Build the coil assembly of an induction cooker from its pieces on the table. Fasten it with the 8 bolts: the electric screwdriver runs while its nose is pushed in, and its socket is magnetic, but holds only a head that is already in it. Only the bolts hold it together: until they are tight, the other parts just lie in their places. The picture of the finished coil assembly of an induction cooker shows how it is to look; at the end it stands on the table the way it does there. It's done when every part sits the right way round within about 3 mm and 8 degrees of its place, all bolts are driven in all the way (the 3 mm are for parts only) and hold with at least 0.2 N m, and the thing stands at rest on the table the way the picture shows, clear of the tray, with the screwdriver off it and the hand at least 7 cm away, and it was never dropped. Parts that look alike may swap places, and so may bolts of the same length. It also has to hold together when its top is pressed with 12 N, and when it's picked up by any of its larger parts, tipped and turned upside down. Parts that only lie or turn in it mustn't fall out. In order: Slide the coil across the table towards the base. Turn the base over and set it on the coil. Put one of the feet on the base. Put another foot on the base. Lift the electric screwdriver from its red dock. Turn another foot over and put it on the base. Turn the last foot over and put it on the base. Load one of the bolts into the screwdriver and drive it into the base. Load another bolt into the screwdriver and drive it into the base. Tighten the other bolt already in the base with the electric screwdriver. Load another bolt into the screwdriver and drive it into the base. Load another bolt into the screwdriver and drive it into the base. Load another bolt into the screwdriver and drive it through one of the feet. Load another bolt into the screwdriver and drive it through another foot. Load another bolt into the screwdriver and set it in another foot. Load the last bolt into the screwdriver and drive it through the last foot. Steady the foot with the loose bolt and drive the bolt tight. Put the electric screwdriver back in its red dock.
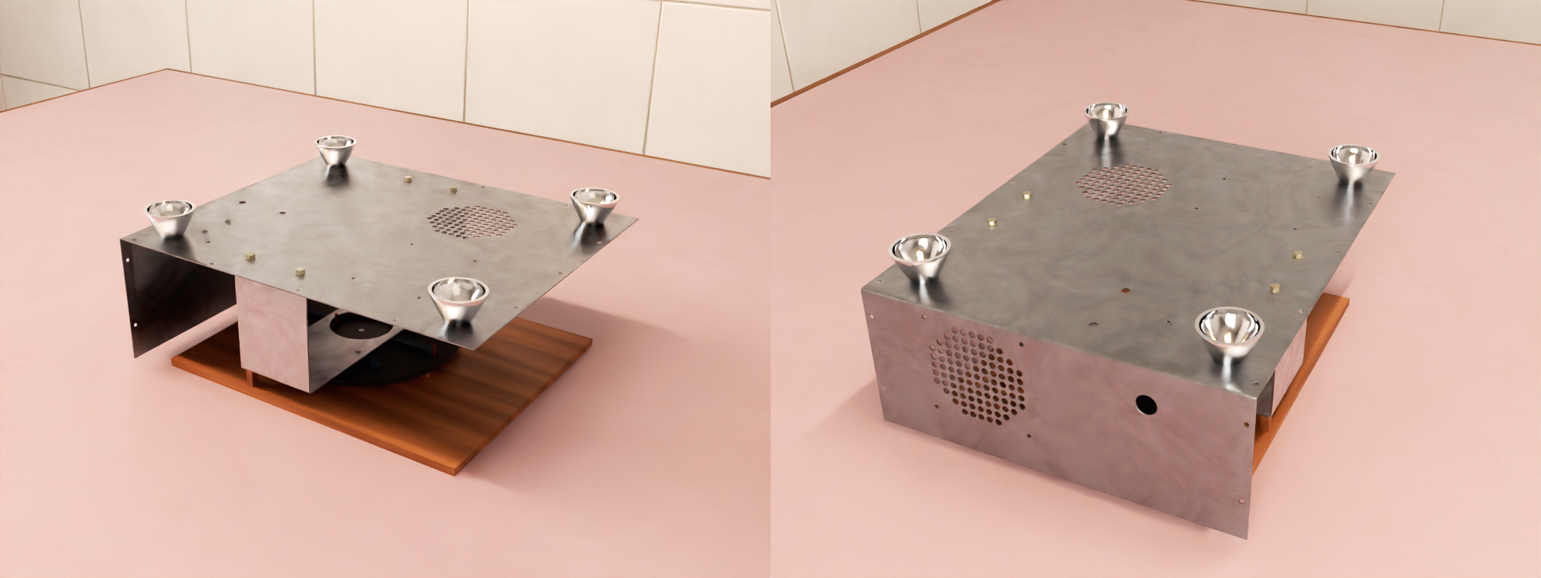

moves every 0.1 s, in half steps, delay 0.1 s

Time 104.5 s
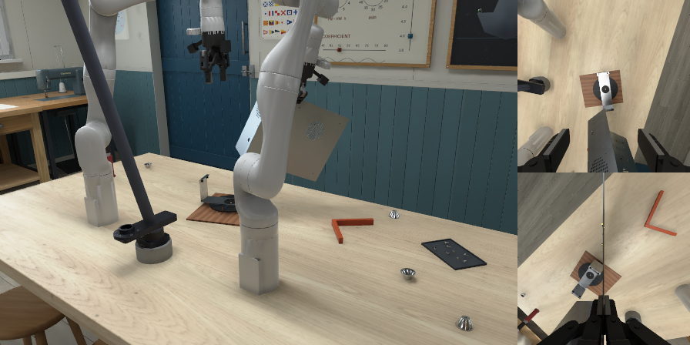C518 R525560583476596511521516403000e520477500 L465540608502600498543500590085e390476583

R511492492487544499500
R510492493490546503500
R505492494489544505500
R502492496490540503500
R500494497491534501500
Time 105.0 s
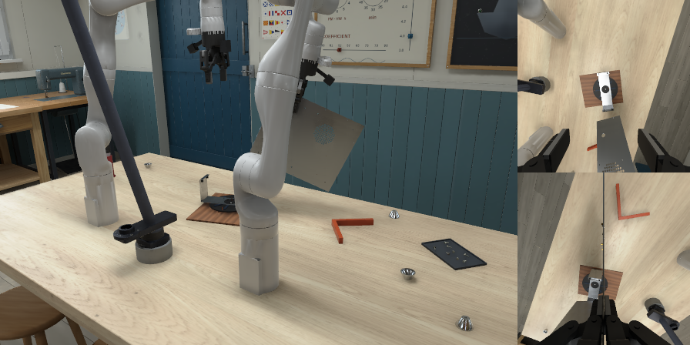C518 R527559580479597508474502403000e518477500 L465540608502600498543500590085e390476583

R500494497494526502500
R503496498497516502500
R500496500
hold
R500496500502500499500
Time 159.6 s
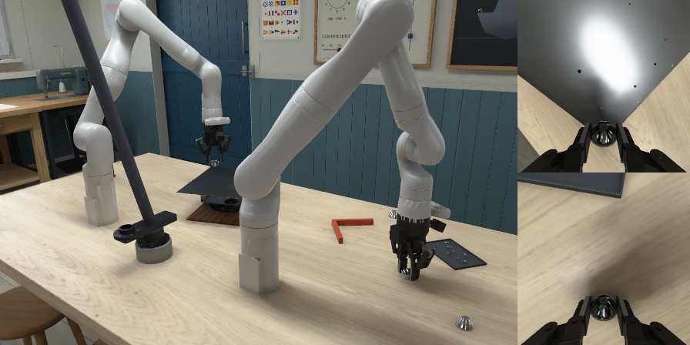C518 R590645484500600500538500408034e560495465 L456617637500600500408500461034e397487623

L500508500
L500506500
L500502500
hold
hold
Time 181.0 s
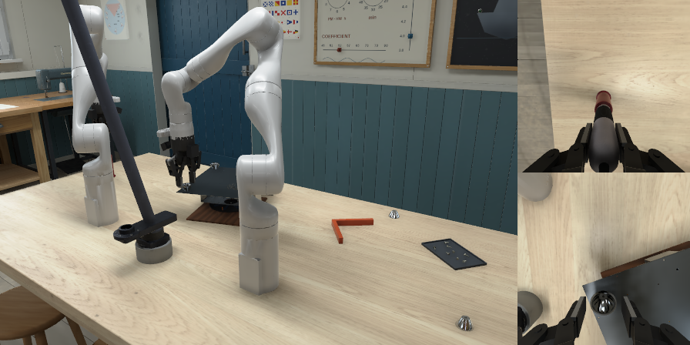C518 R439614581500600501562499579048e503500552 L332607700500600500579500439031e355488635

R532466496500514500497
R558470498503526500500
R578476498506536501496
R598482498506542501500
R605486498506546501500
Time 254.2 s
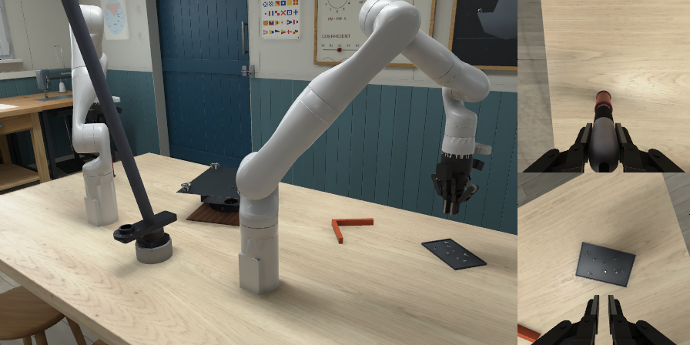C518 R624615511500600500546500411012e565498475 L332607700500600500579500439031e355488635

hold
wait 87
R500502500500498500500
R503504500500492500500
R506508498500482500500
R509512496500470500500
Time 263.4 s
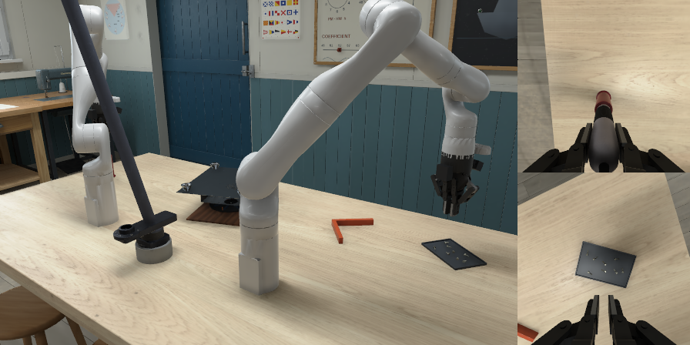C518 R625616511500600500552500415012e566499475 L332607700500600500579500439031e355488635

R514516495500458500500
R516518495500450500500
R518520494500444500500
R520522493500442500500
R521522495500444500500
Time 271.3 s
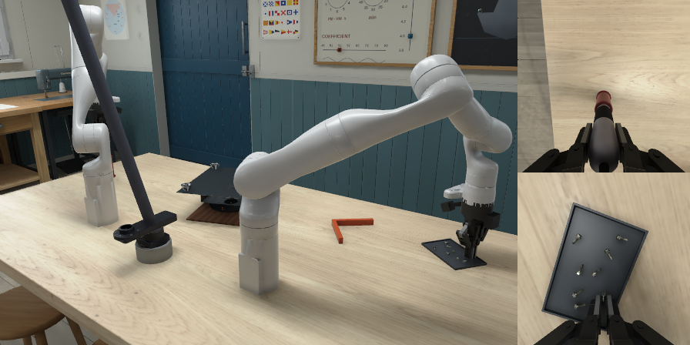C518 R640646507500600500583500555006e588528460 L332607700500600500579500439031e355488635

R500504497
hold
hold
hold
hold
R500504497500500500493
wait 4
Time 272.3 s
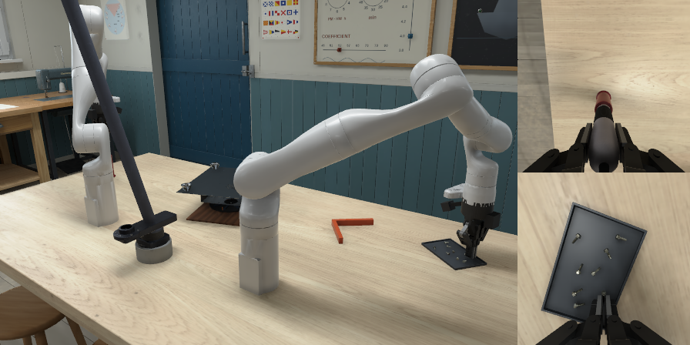C518 R640646507501600500583499556001e588528460 L332607700500600500579500439031e355488635

hold
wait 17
R498504497498500501505
R498500497 L500496500
R497492500 L500490500
R494480502501500502500 L500476500
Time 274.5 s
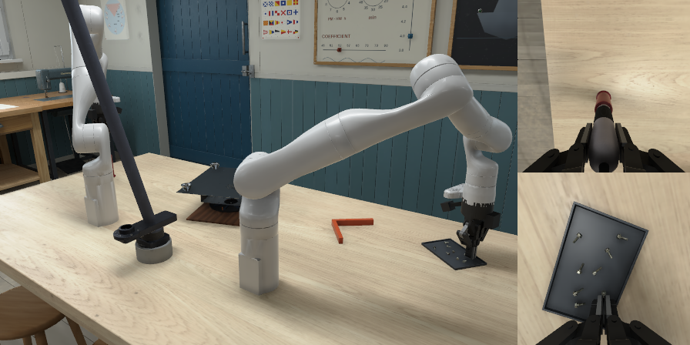C518 R639645507500600500583500556002e588528460 L332606700500600500579500439031e355488635

R490466510502500503500 L500460500
R474464519505498506500 L500442503
R456466535508498511500 L498430501
R437470543512496516500 L502422499
R423474551516494518500e493498480 L505420494
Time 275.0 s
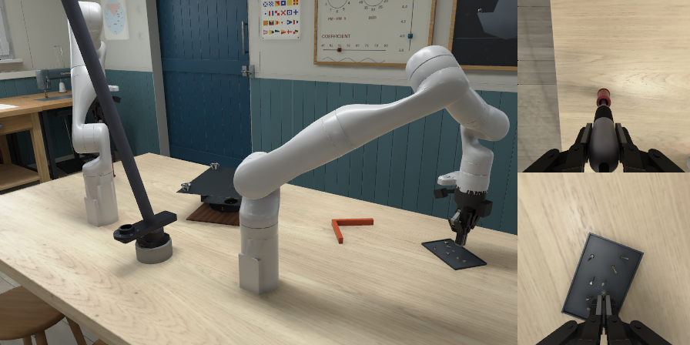C518 R628636515491599507581504558002e585524459 L333589699500600500580500439031e356485629

R417476553517494520500 L520424483
R415476557517494520500 L536434474
R414478558516494523500 L557450463
R415480557518496521500 L571464455
R413482553518496521500 L581470451
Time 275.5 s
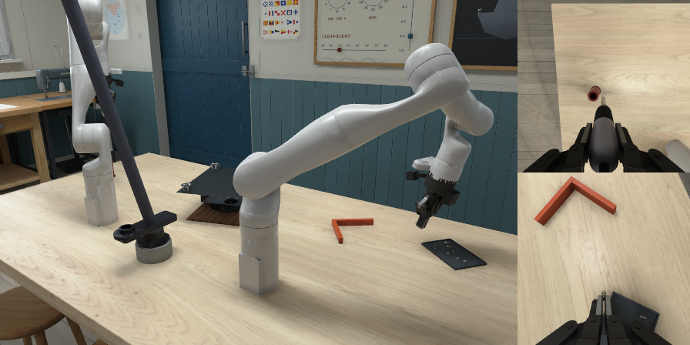C518 R608631529474595520578508562002e584524456 L344575692500600500580500439031e361479617

R412480552518494521500e503516480 L583474447
R411478555518494521500 L586474445499500498500
R413478553519496519500 L586472445
R412478556519496519500 L586474445
R412480556520496520500e513530488 L586478442
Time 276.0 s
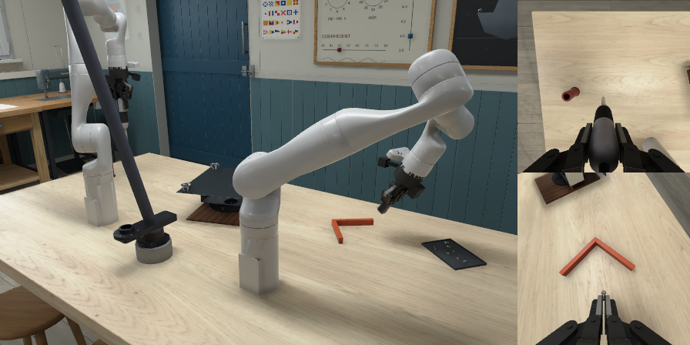C518 R582624545456583534573511568002e584526453 L369568676500600500580500440031e366475600

R414478558520494520500 L588480444
R415476557520496520500 L589480445
R412474556519496519500 L586480445
R411474555520496518500 L585478443
R410474556521496519500 L586480445
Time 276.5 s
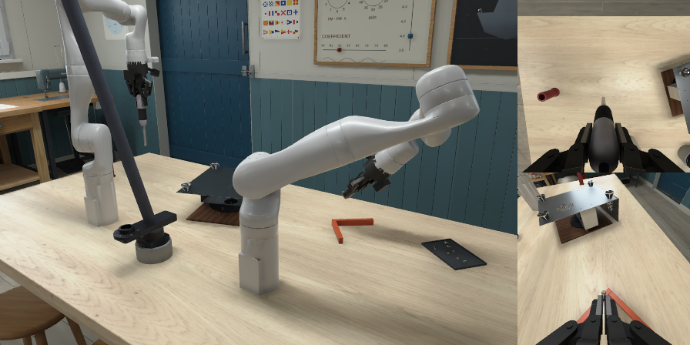C518 R558618560441568545568511573002e589534452 L392563661500600500580500440031e367474588

R411476555521498519500 L586482445
R411478555520498518500 L585482443
R417478556520498518500 L586480442
R418478557521496519500 L586482442
R418480557521498519500 L586484442
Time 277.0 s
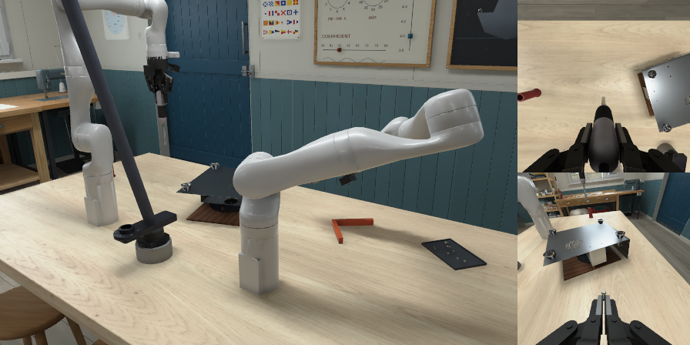C518 R537612573431550552564509576002e595548457 L413559647500600500580500440031e366473584

R414480558520498518500 L588486444
R415480557520498518500 L588488444
R415480557520498518500 L586490442
R415478557520500518500 L586490442
R414478555520500518500 L586490442
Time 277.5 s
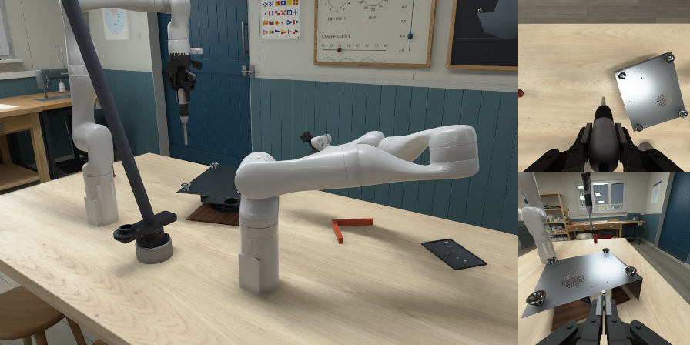C518 R515606589423528558561505579002e602568470 L436556631500600500580500440031e370474589

R417480556520500518500 L588490441
R423486554518500514500 L588490441
R429492549515500511500 L589490443
R442498540510502507500 L588490441
R455502530506502505500 L588492441
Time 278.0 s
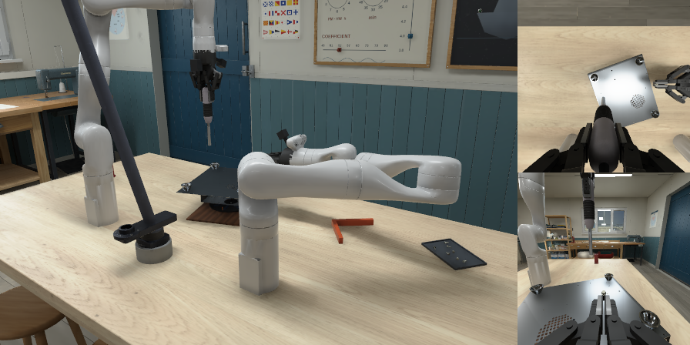C518 R494603602421510560560500580002e603588489 L462554614500600500580500440031e383476598

R472504520 L585494443
R485506513 L583494447
R493504507 L574498459
L563500471
L548506488
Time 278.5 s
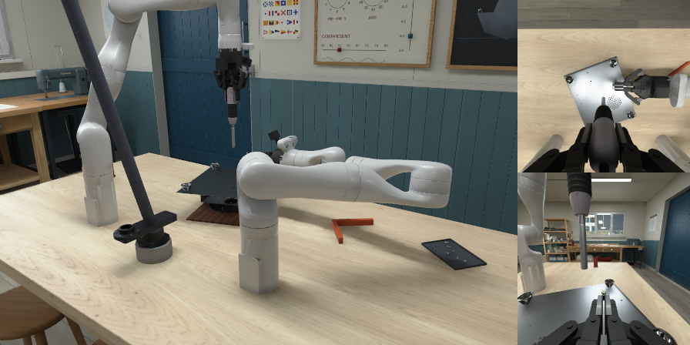C518 R491603605421509560561500580002e602591494 L480553604499600500580501440031e402482602

R502502499 L535508497
L524510505
L515508507
L509504506
L508504504
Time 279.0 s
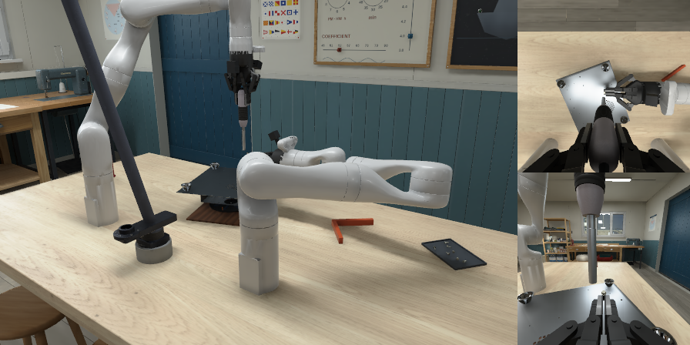C518 R491604605421509560561500580002e602591494 L486555604500600500580500439031e408484603

hold
hold
L500496500
hold
hold
hold
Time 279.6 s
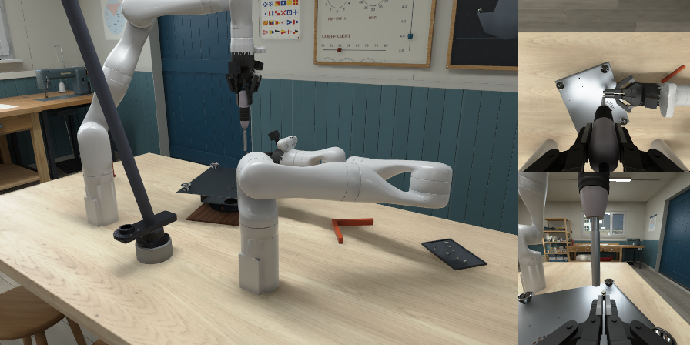C518 R491604605421509560561500580002e602591494 L487556604500600500580500439031e409484603

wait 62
L502500503
L504504505e504504509
L506506508
L509508509
L507506507
R500498500 L504508502
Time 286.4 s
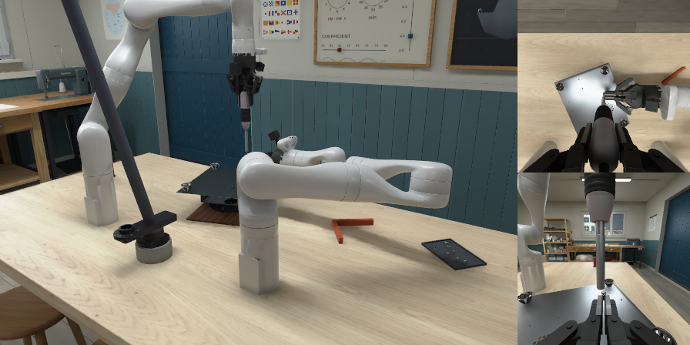C518 R491604605421509560561500580002e602591494 L489558606500600500580500440031e410486605

hold
L500502500
hold
L498504501
hold
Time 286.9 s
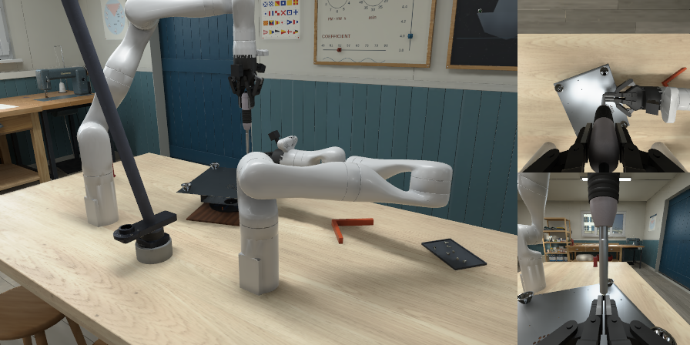C518 R491604605421509560561500579002e602591494 L489558606500600500580500439031e410486605

hold
L499502498
L502502499
hold
hold
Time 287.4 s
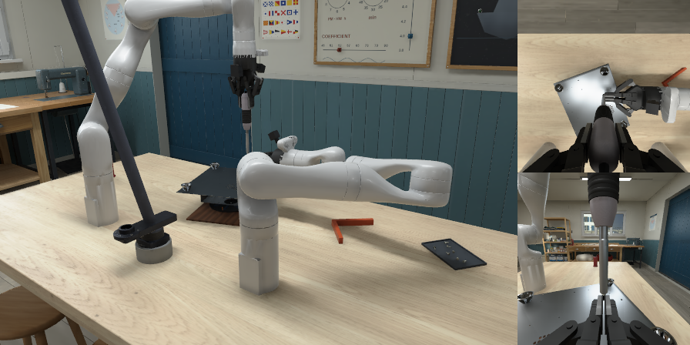C518 R491604605421509560561500579002e602591494 L489558606500600500580500439031e410486605

L500504500
L498506501
hold
L500508500
L502510499
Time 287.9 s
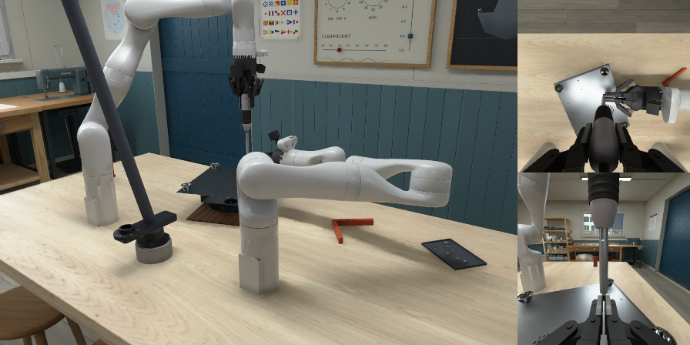C518 R491604605421509560561500579002e602591494 L489559606500600500580500440031e410486605

L502510499
L502510499
L502510499
hold
hold
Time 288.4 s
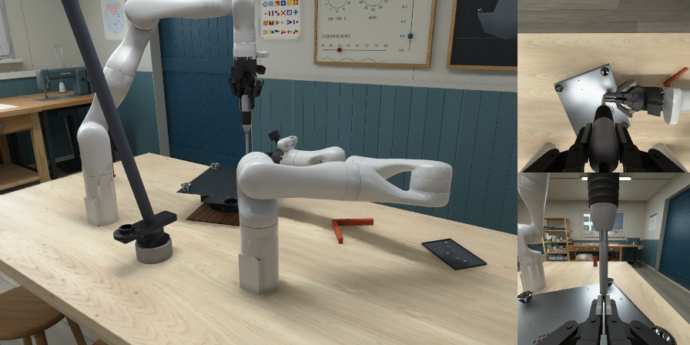C518 R491604605421509561561500579002e602591494 L489560606499600501580501440031e411486605

L502502499
L502498499
L502500499
hold
hold
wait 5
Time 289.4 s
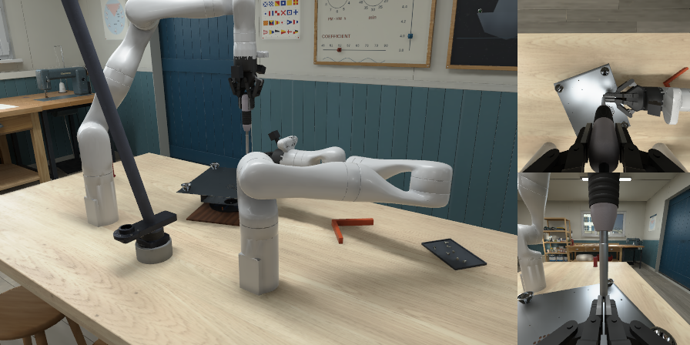C518 R491604605421509560561500579002e602591494 L489559606499600500580501440031e411486605

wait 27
R500500500500500500514
R500500500500500500506
hold
L500498500
hold
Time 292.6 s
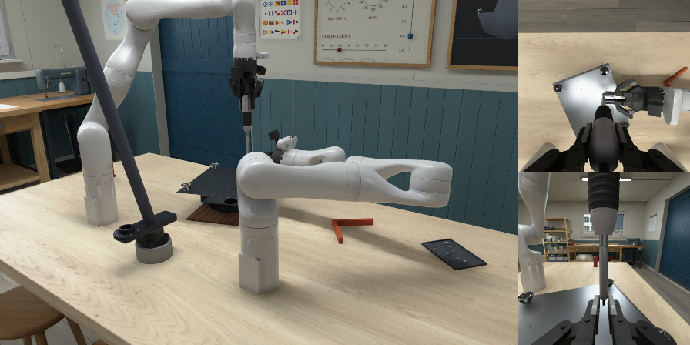C518 R491603605421509560561500580012e602591494 L489560606500600500580500439031e411486605

hold
R500500500
hold
L500486500
L500466497
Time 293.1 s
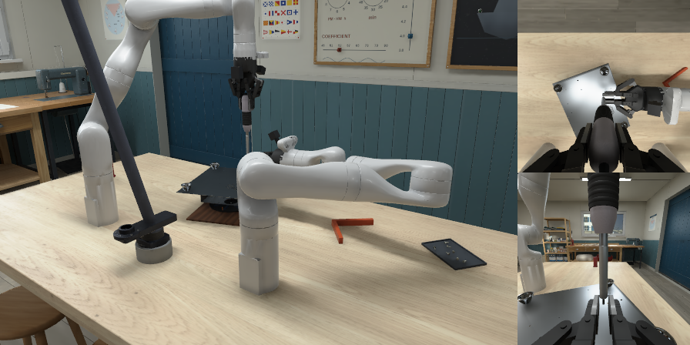C518 R491604605421509560561500579012e602591494 L489558606500600500580500440031e410486605

R505500496 L496464498
R513498491 L487482499
R528494480499500498500 L471500504
R544494468498500497500 L455504506
R562498460495500494500 L439504505
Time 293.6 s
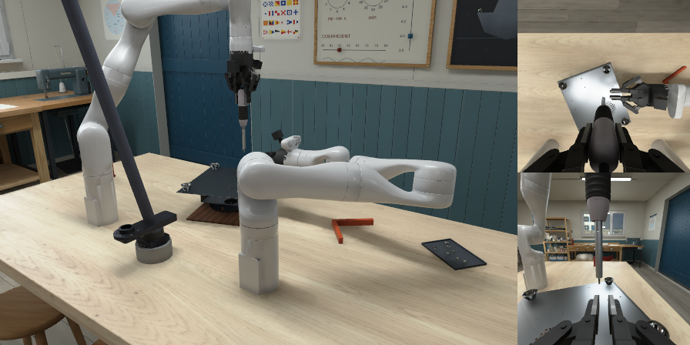C518 R497603601421510561561500579012e603588487 L483555606500600500580500439031e405483604

R576506452492498486500 L428508506
R586512448489498481500 L421510508
R590520447486498478500 L421510508
R590524447485498476500 L421510508
R593524447484498475500 L421510508
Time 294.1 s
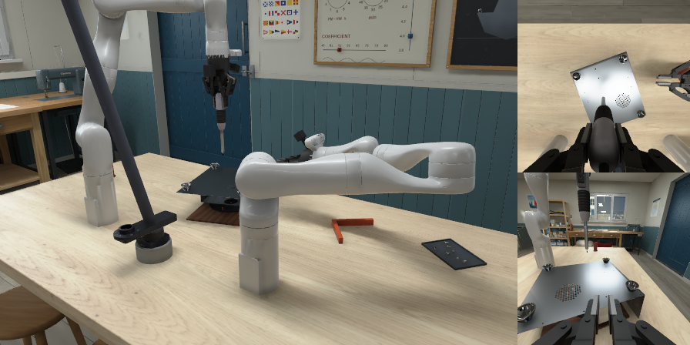C518 R519606587424529558560498580012e602568466 L463558608500600500580500439031e384476598

R593526447483498473500 L427510508
R595526451483498473500 L440514506
R595524451484496475500 L455518503
R595524451484496475500 L473522500
R593524447483498473500 L487524499
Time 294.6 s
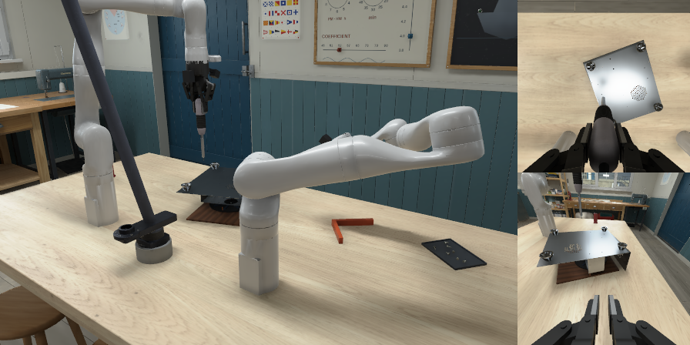C518 R544612573433554551558495581012e596549456 L449563609500600500580500439031e373474590

R592524443483498473500 L496528501
R592522443481496474500 L499530498
R592522446482496476500 L499530498
R591522449484498475500 L500526497
R593524447483498473500 L499524498
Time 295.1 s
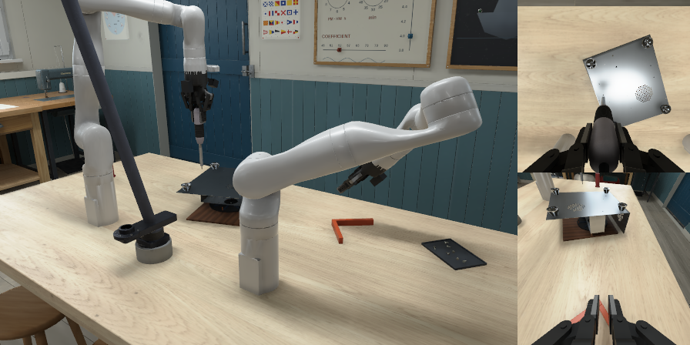C518 R570619557449576540555494583012e590536453 L448572609500600500580500440031e373474591

R594522449481496474500 L499518498
R594522449481496474500 L500512500
R594524449481496474500 L500504500
R594524449482496476500e495484514
R596526448482496476500
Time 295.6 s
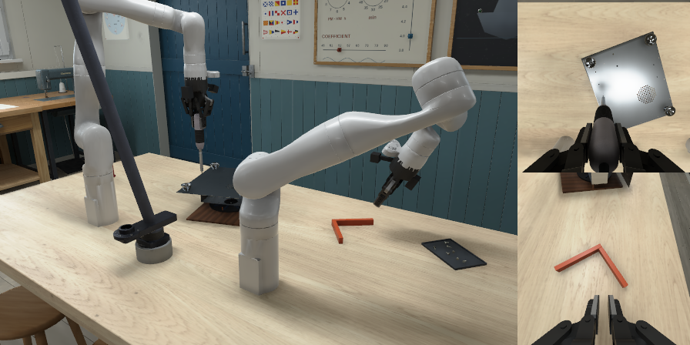C518 R592624545464590527552495585012e587529456 L448575609500600500580500439031e374474591

R596524448483496473500
R595522451483496473500
R595522451481498474500
R594522449481498474500e502496520
R594520446481496474500
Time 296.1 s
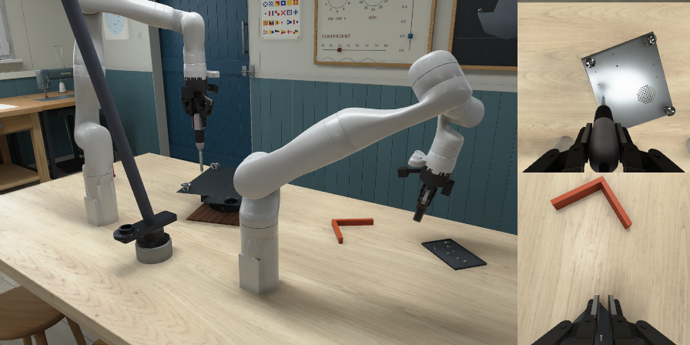C518 R620631529487599510548497588012e587527460 L448575609500600500580500439031e374474591

R587524449484496477500
R572528463486498481500
R550530474489498485500
R529530486493498490500
R513526493496498495496
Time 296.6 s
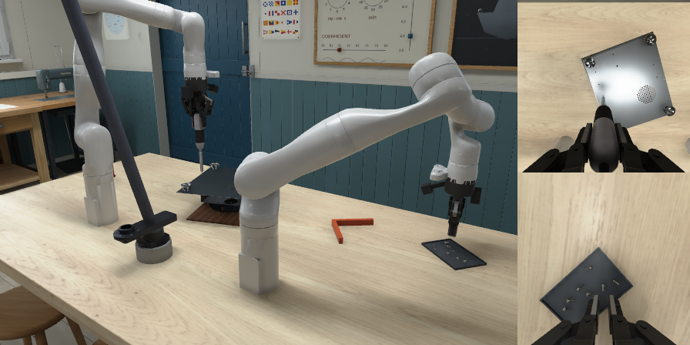C518 R634637521499600500546500589012e588528463 L448575609500600500580500439031e374474591

R502520499
R502510499
R500504500500500500506
R500502500
hold
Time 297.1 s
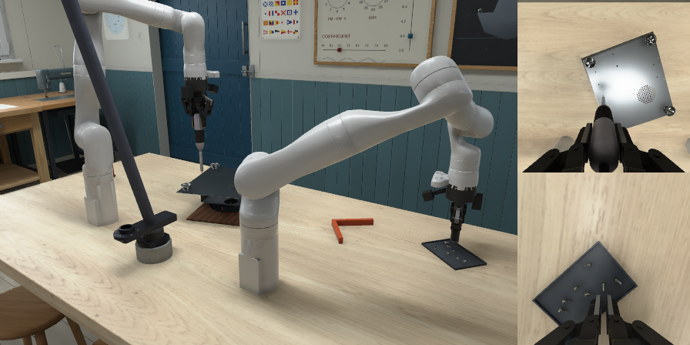C518 R634640521500600500546500589007e589530464 L448575609500600500580500439031e374474591

hold
hold
hold
hold
hold
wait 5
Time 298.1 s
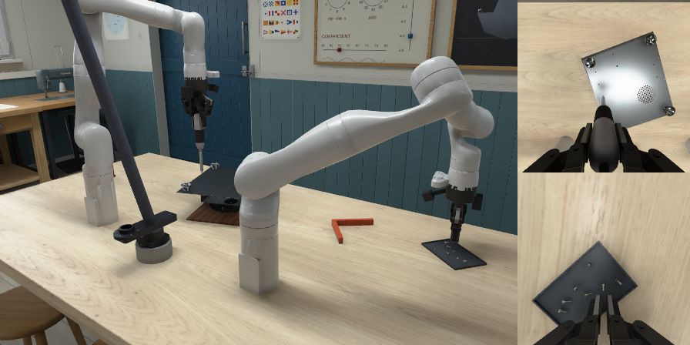C518 R634640521500600500546500589007e589530464 L448575609500600500580500439031e374474591

hold
hold
hold
hold
hold
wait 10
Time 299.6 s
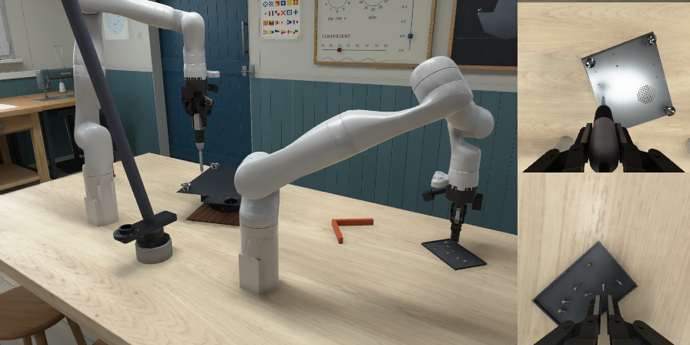C518 R634640521500600500546500589007e589530464 L448575609500600500580500439031e374474591

hold
hold
hold
hold
hold
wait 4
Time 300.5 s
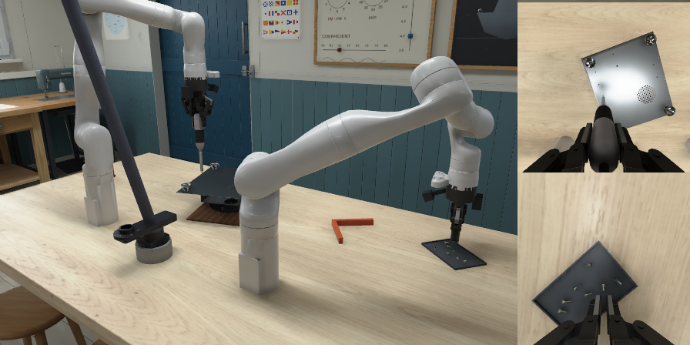C518 R634640521500600500546500589007e589530464 L448575609500600500580500439031e374474591

hold
hold
hold
hold
hold
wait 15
